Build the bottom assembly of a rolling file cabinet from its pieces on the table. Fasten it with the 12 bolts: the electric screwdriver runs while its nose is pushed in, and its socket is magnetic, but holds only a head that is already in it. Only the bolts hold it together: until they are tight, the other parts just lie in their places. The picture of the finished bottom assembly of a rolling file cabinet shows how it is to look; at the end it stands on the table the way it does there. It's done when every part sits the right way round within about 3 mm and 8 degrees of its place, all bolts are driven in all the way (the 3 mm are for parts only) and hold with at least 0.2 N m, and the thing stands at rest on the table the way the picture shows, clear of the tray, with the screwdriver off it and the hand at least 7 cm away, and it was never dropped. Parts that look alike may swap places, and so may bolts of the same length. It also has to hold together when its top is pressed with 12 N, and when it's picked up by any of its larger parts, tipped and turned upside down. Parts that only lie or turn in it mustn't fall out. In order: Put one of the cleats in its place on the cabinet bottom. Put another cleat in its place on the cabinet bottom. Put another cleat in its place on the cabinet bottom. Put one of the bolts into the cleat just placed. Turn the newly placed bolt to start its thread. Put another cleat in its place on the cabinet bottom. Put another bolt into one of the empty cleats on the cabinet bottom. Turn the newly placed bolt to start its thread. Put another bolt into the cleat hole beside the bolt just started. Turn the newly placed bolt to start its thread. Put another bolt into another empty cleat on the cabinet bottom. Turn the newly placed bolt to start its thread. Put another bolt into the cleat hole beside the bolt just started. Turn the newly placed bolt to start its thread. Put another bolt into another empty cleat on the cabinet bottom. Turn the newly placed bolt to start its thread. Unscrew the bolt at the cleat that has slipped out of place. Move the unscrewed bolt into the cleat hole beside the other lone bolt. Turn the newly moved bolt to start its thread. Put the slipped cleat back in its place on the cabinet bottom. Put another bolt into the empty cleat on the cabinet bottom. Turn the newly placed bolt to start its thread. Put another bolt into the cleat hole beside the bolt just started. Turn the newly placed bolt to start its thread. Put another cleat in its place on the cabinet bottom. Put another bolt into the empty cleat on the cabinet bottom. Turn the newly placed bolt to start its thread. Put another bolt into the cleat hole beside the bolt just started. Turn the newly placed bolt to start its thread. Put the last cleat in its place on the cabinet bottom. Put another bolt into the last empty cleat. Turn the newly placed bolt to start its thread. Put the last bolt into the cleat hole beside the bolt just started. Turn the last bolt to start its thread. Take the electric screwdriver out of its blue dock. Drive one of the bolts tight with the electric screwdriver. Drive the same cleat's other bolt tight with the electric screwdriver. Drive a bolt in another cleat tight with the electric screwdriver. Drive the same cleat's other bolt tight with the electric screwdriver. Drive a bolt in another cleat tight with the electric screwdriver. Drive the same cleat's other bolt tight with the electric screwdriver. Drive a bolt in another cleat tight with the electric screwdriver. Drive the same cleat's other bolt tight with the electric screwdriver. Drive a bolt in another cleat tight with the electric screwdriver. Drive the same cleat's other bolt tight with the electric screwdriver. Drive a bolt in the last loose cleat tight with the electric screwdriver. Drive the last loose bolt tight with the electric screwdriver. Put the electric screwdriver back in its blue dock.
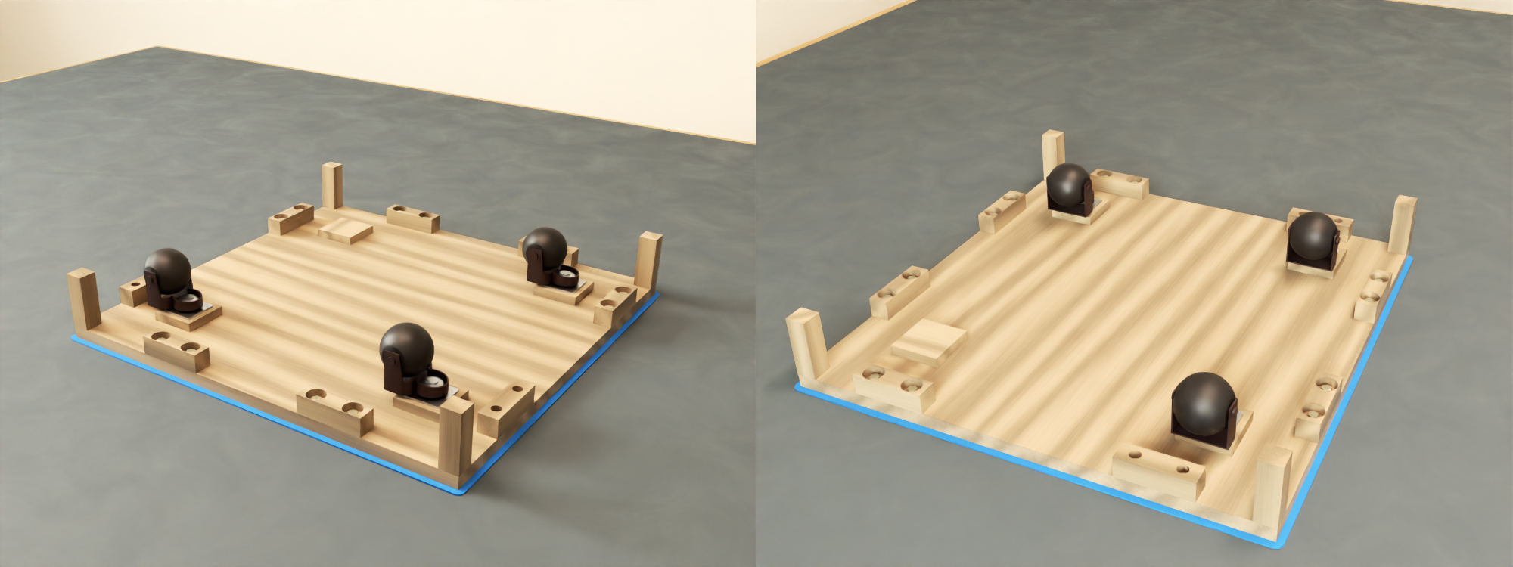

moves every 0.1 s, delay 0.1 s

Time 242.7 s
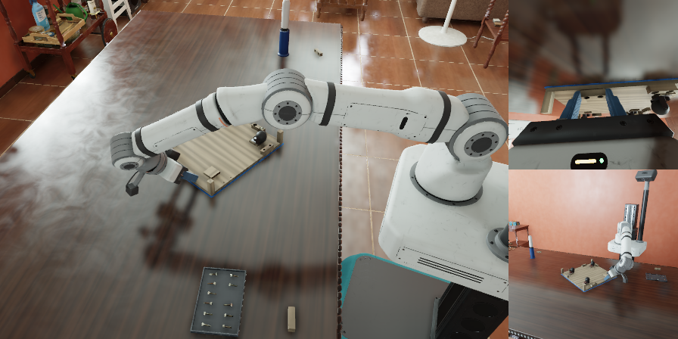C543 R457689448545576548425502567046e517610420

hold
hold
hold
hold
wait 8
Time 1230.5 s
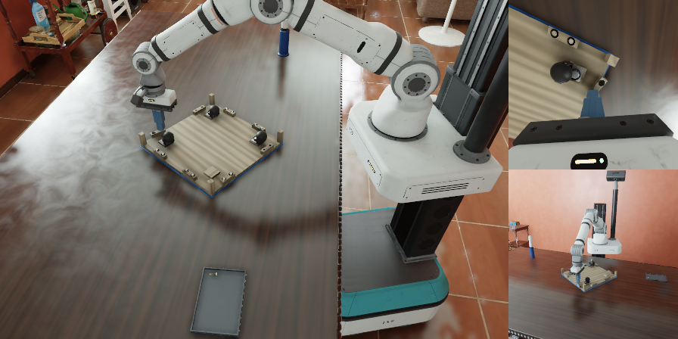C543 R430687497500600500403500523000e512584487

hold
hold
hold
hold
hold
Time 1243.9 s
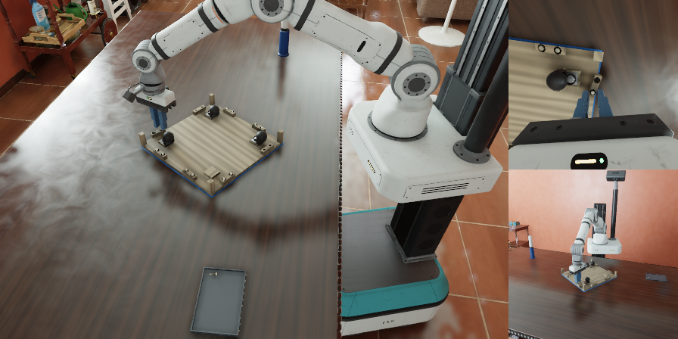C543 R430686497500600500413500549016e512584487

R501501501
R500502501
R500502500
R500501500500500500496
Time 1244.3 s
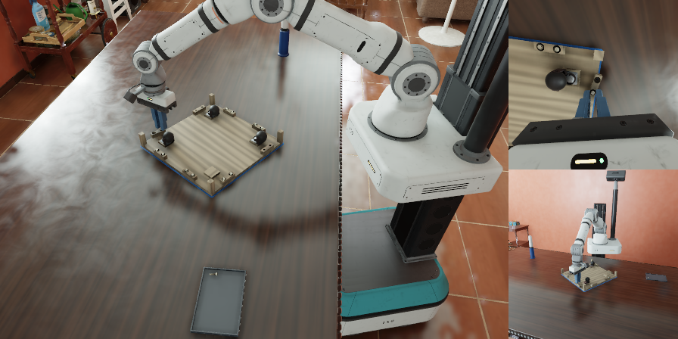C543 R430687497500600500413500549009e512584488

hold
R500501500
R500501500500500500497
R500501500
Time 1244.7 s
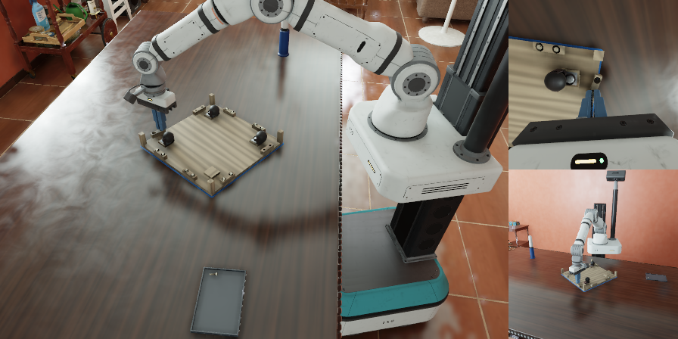C543 R430687497500600500413500549000e512584488

R500501500
hold
hold
hold
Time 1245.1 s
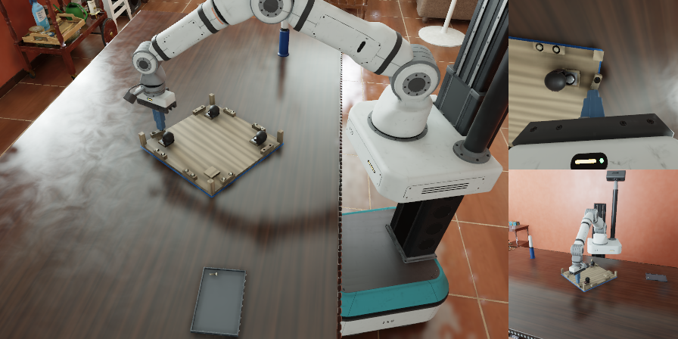C543 R430687497500600500413500549000e512584488

hold
hold
hold
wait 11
R501499500
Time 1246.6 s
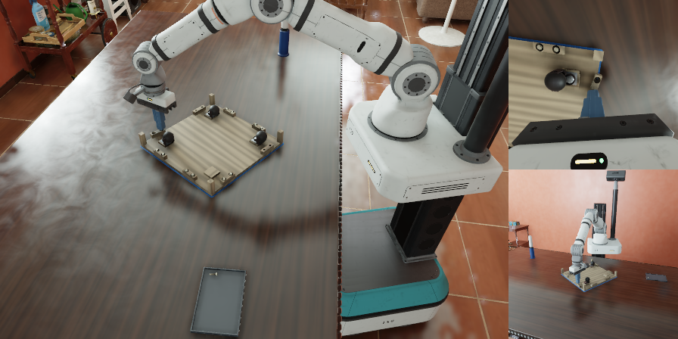C543 R430687497500600500413500549000e512584488

R501498499500500500514
hold
R500499500
hold
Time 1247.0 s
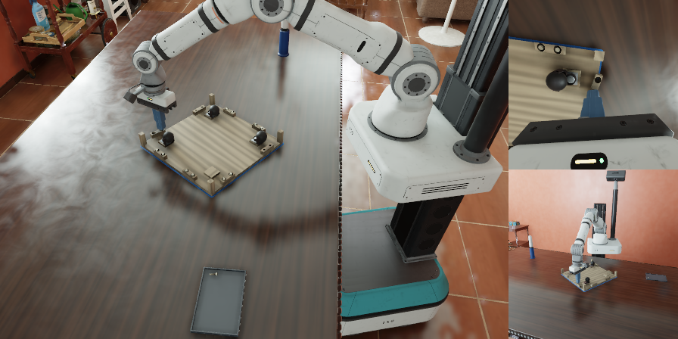C543 R431686497500600500413500549003e512584487

hold
hold
hold
R500502500
R500503500
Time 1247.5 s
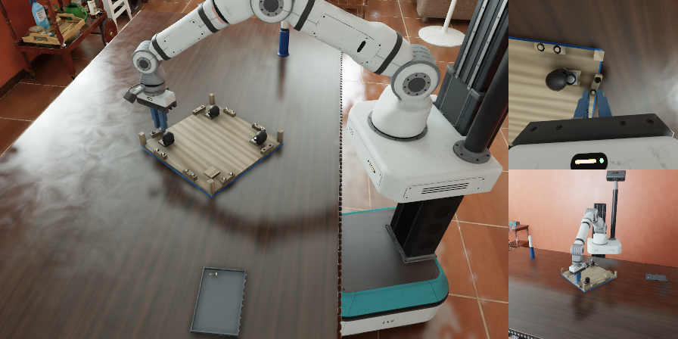C543 R430687497500600500413500549014e512584487

hold
R501500500
R501500500500500500495
hold
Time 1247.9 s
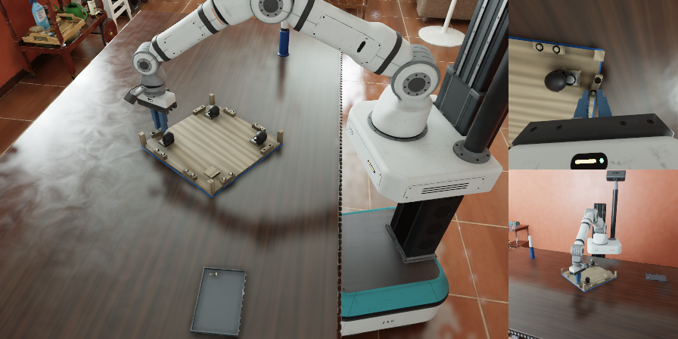C543 R431687497500600500413500549014e512584487

R500500500500500500495
R500499500500500500497
hold
hold
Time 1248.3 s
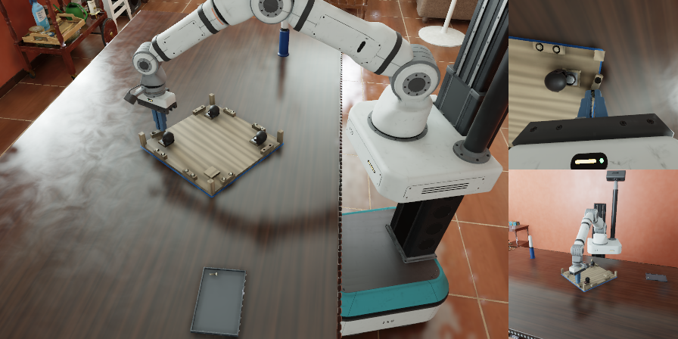C543 R431687497500600500413500549005e512584487

R500500500
R500500500500500500497
hold
hold
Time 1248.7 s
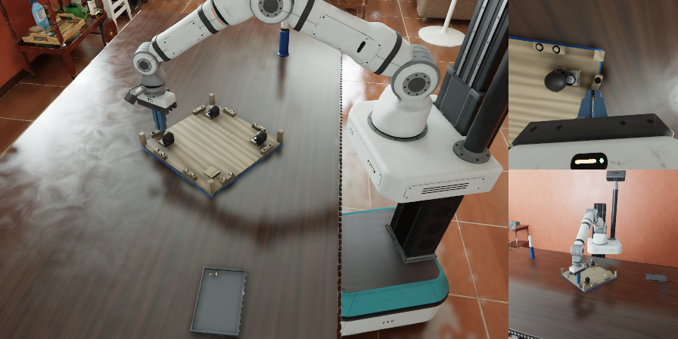C543 R430687497500600500413500549005e512584487

R500500500500500500504
hold
hold
hold
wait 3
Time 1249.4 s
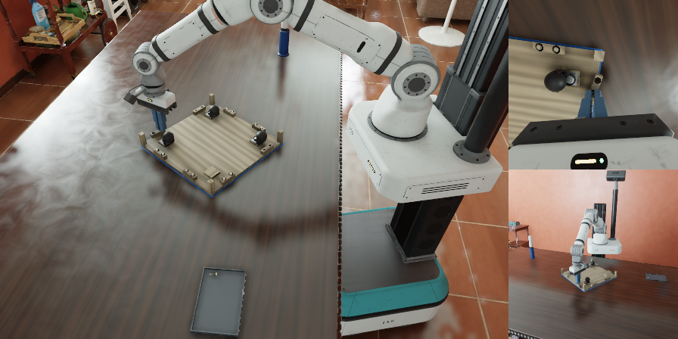C543 R430687497500600500413500549005e512584487

hold
hold
R501499500
hold
R500498500
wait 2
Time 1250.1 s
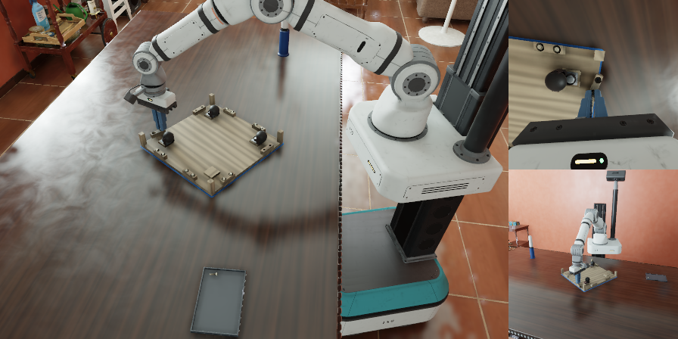C543 R431687497500600500413500549005e512584487

R501499500
R501500500
hold
R500501501500500500514
R500500501500500500508
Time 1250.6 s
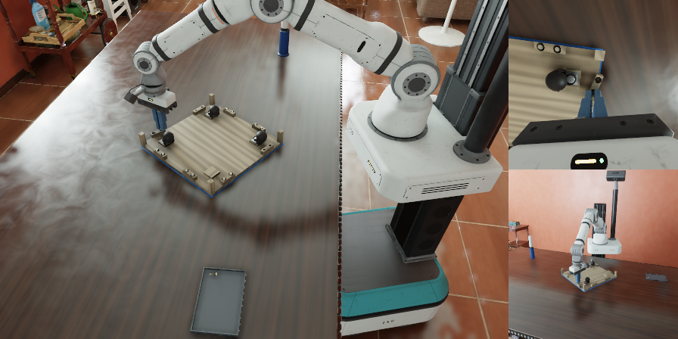C543 R431687497500600500413500549005e512584488

hold
hold
hold
hold
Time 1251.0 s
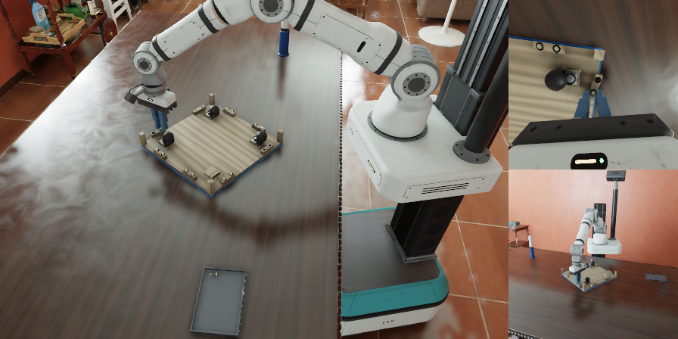C543 R431687497500600500413500549013e512584488

hold
hold
hold
hold
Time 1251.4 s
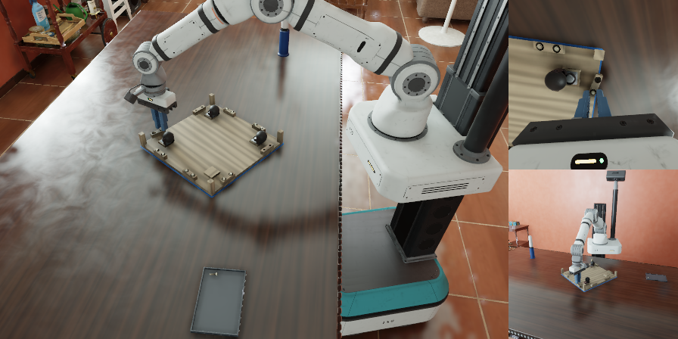C543 R431687497500600500413500549013e512584488

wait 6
R500499500500500500503
R500498500
R501496499
R501495499
R501496499
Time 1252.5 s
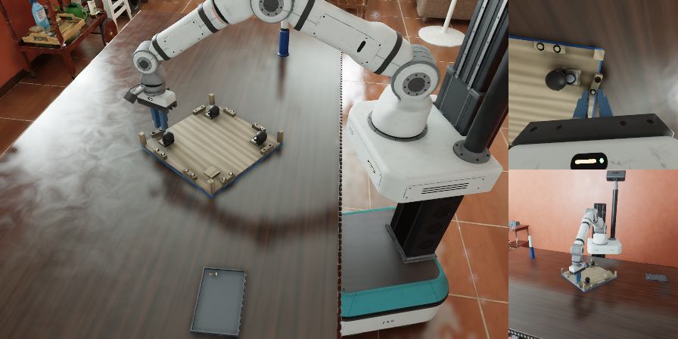C543 R431686497500600500413500549016e513583487

hold
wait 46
R500500500500500500494
R499501500
R498502501500500500494
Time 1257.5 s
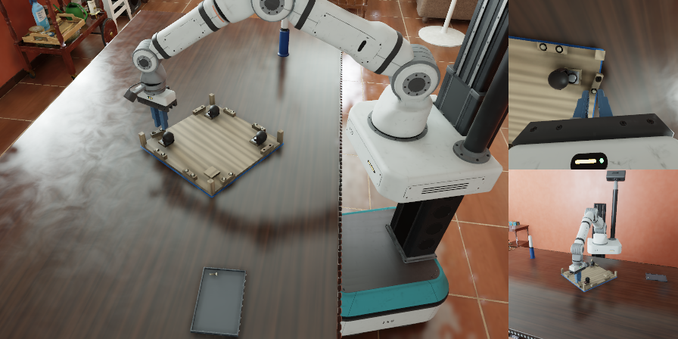C543 R431685497500600500413500549016e512583487

R499502501500500500496
R499502500500500500497
R500501500500500500497
R500501500
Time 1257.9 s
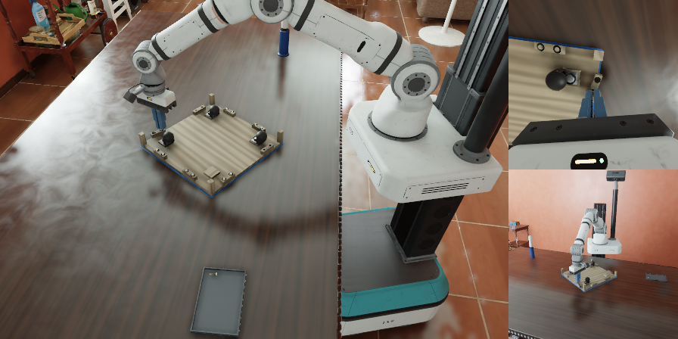C543 R430686497500600500413500549003e512584487

R500501500
hold
R499501499
hold
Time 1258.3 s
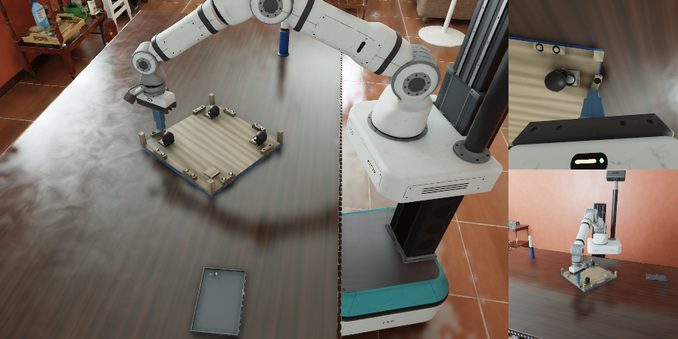C543 R430687497500600500413501549000e512585487

R500501500
R501502500
hold
R500500500
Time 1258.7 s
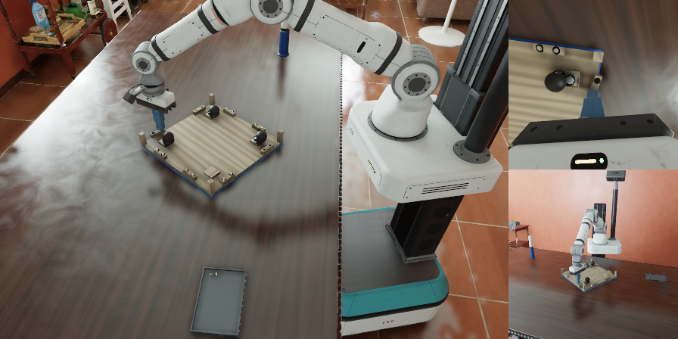C543 R430687497500600500413500549000e512585487

hold
hold
hold
hold
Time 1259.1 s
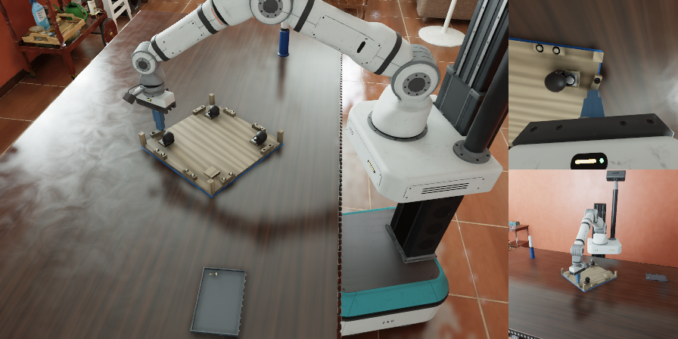C543 R430687497500600500413500549000e512585487

hold
hold
hold
hold
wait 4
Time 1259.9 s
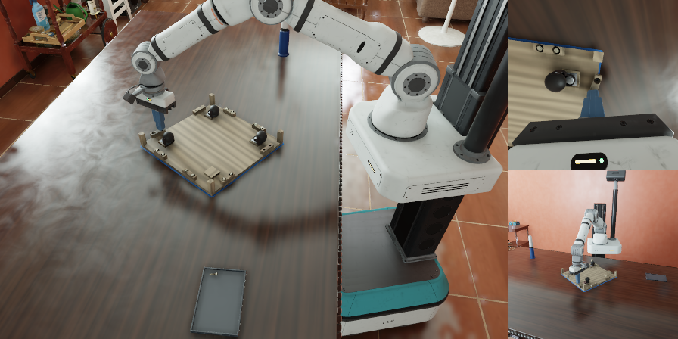C543 R430687497500600500413500549000e512585487

hold
hold
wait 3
R501500500
R501499500
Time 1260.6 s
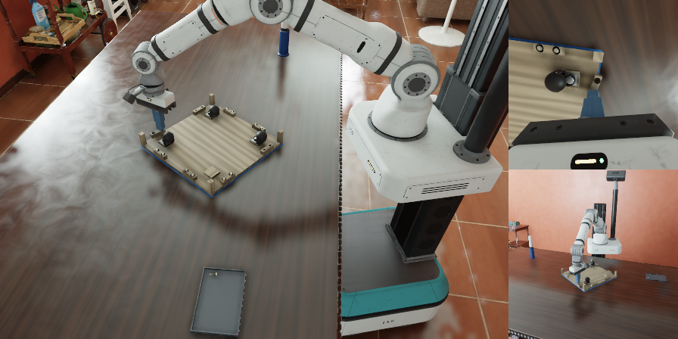C543 R430687497500600500413500549000e512585487

R501499500500500500514
R500499500
hold
hold
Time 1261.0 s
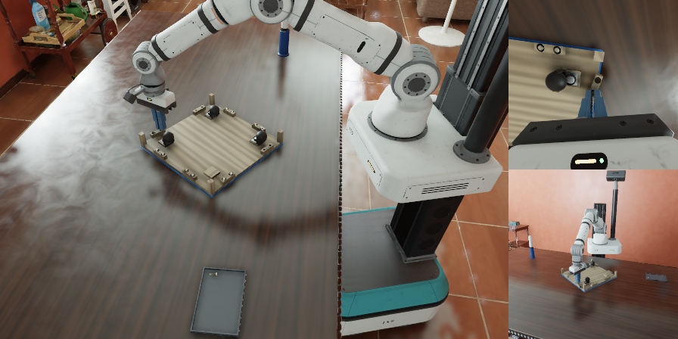C543 R430687497500600500413501549008e512584487

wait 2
R500501500
R500502500
R500503500
hold
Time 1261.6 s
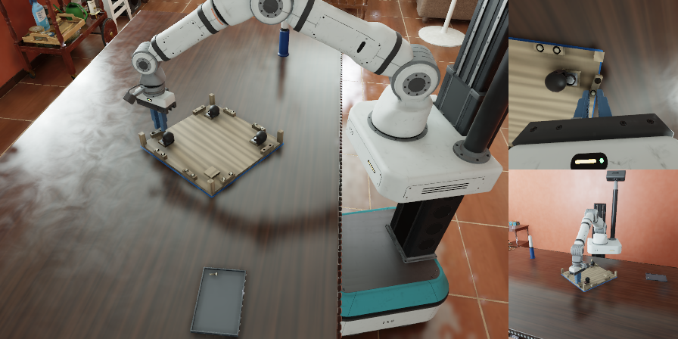C543 R430687497500600500413501549014e512585487

hold
R500499500500500500495
hold
R500500500500500501495
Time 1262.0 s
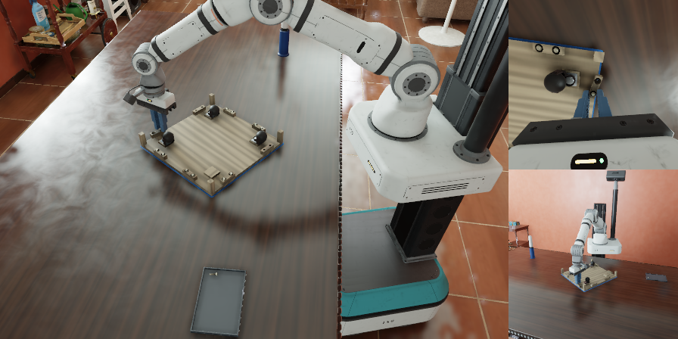C543 R430687497500600500413501549011e512585487

R501500500500500501497
R501500500500500500500
hold
hold
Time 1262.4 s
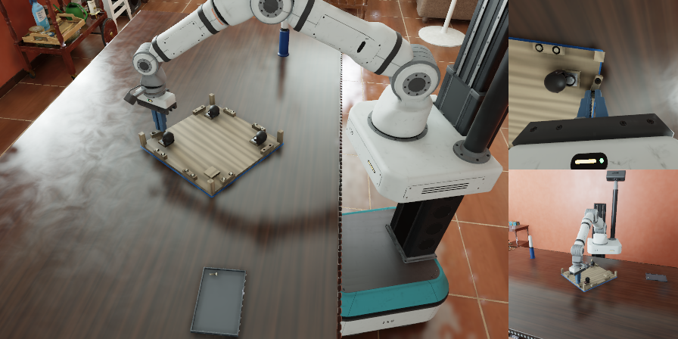C543 R430688497500600500413500549006e512584487

R500499500500500500497
hold
R500500500500500500504
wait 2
R500499500
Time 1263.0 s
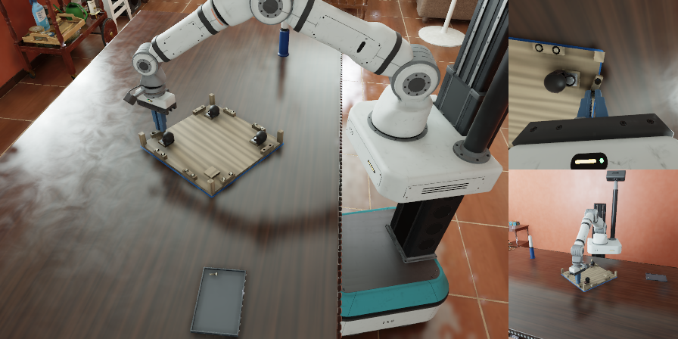C543 R430687497500600500413500549006e512585487

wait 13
R500499500
hold
R501499501
R502499501
hold
hold
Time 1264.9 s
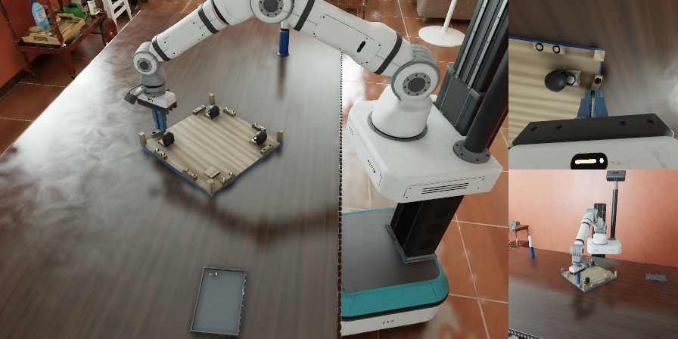C543 R431687497500600500413500549006e512584487

R501500501
R501500501500500500514
R500500500500500500507
hold
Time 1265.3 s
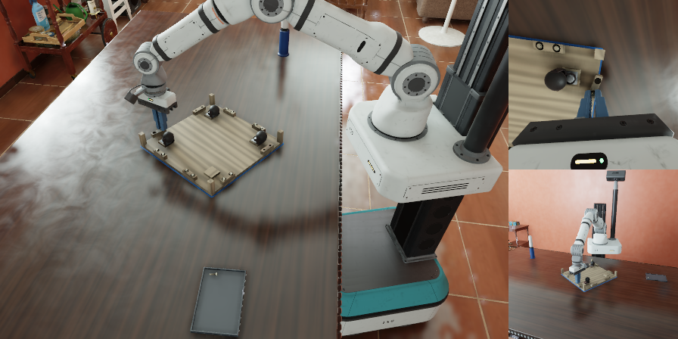C543 R431687497500600500413500549013e512584488

hold
hold
hold
hold
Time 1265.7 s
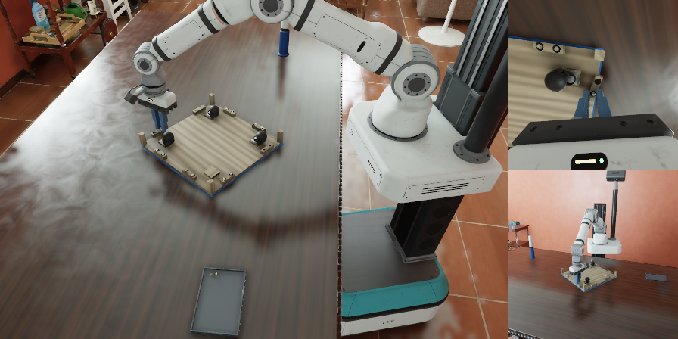C543 R431687497500600500413500549013e512584488

hold
hold
hold
hold
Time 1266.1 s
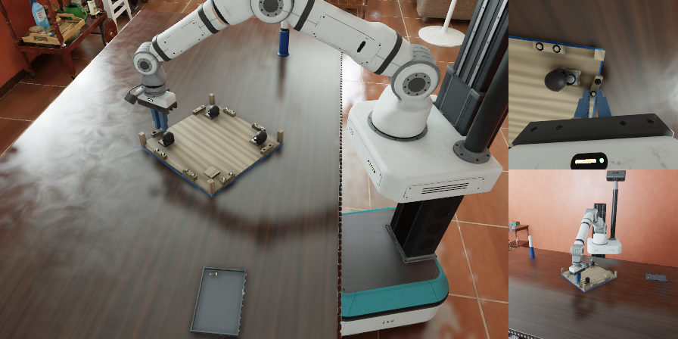C543 R431687497500600500413500549013e512584488

R500499500500500500503
R500497500
R500495500
R500495500
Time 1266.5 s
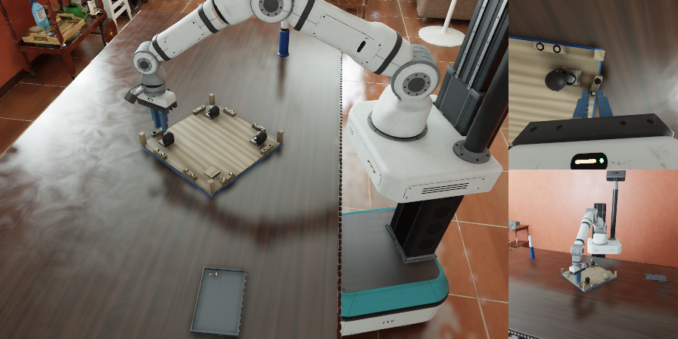C543 R431686497500600500413500549016e512584488

R501497500
R501498500
hold
R500500500
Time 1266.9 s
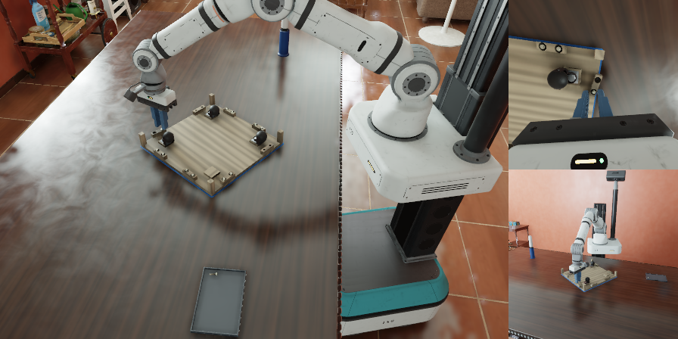C543 R431685497500600500413500549016e513583487

hold
hold
hold
hold
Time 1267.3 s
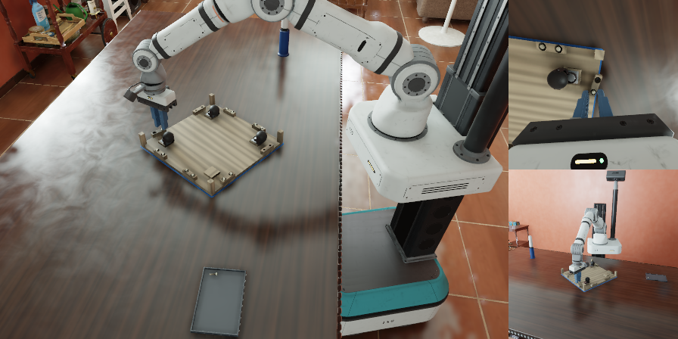C543 R431685497500600500413500549016e513583487

hold
hold
hold
hold
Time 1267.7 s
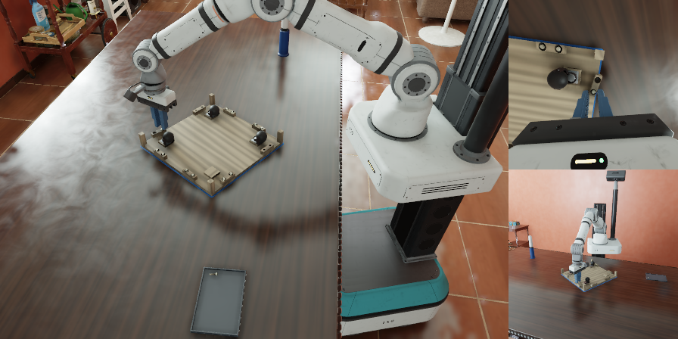C543 R431685497500600500413500549016e513583487

hold
hold
hold
hold
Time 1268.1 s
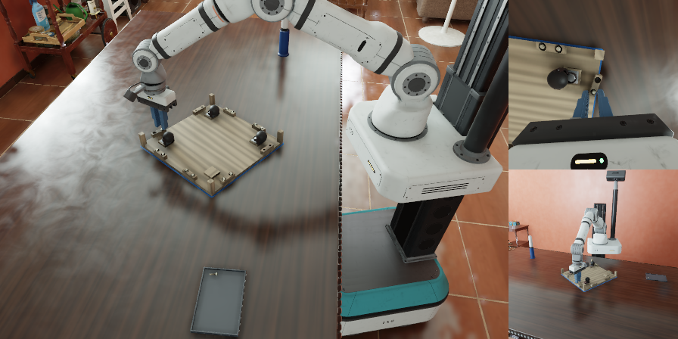C543 R431685497500600500413500549016e513583487

hold
hold
hold
hold
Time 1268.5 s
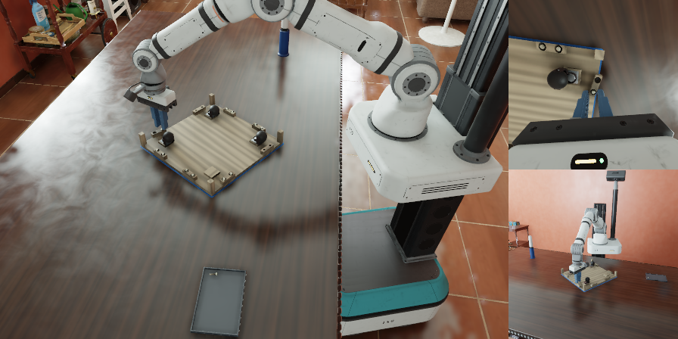C543 R431685497500600500413500549016e513583487

hold
hold
hold
hold
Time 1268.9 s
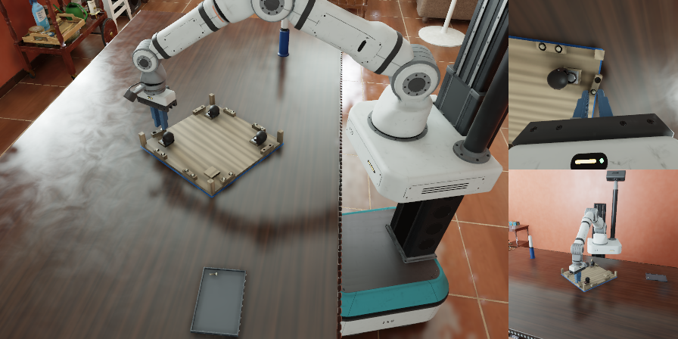C543 R431685497500600500413500549016e513583487

hold
hold
hold
hold
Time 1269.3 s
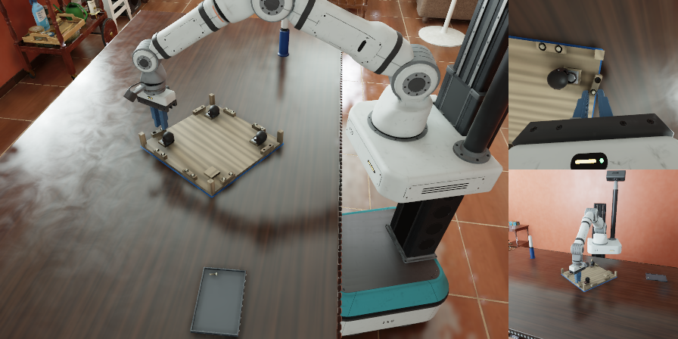C543 R431685497500600500413500549016e513583487

hold
hold
hold
hold
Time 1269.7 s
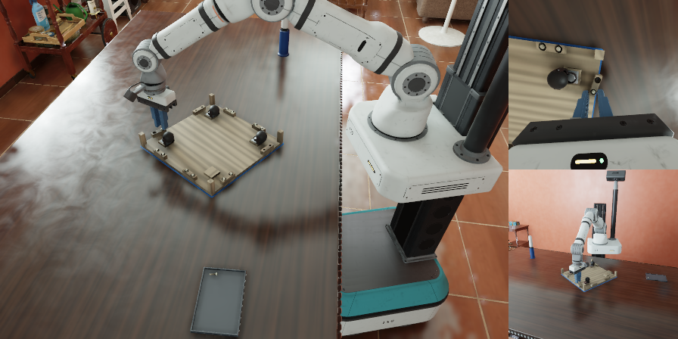C543 R431685497500600500413500549016e513583487

hold
hold
hold
hold
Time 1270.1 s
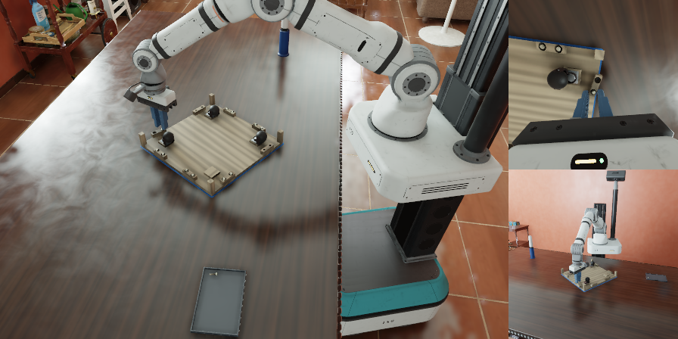C543 R431685497500600500413500549016e513583487

hold
hold
hold
hold
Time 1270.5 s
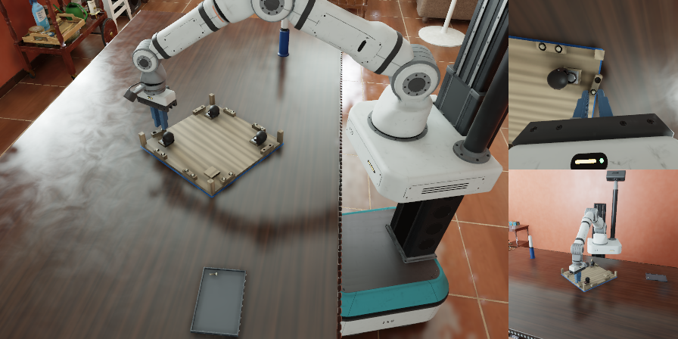C543 R431685497500600500413500549016e513583487

hold
hold
hold
hold
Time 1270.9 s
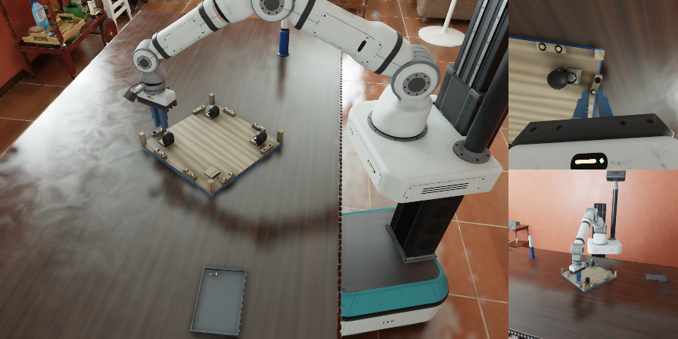C543 R431685497500600500413500549016e513583487

hold
hold
hold
hold
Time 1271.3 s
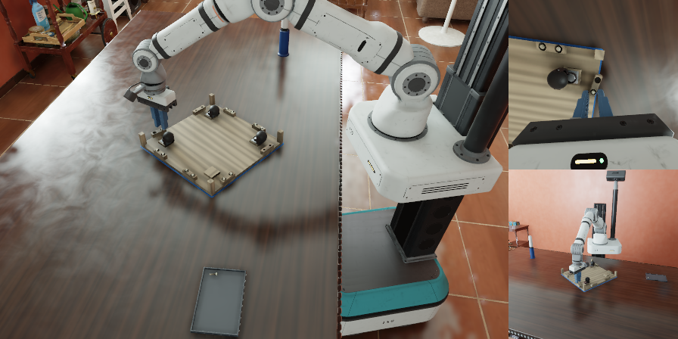C543 R431685497500600500413500549016e513583487

hold
hold
hold
R500500500500500500494
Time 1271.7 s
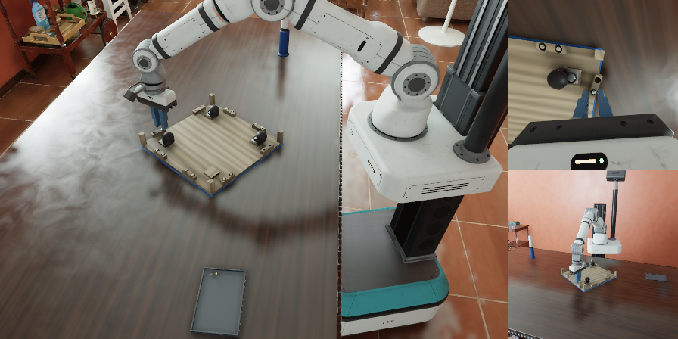C543 R431685497500600500413500549016e513583487

R499501501
R499502502500500500494
R500502501
R500502500500500500497
